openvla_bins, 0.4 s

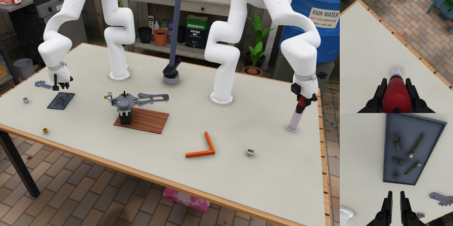R -585 -159 1451, -2 55 84, -100 1 -3, 15. L 602 -63 1171, 34 62 71, 39 59 -71, 36. Camera 881, 0 -77 -64

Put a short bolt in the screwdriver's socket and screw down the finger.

129 128 129 134 123 123 44 128 128 128 128 128 128 0
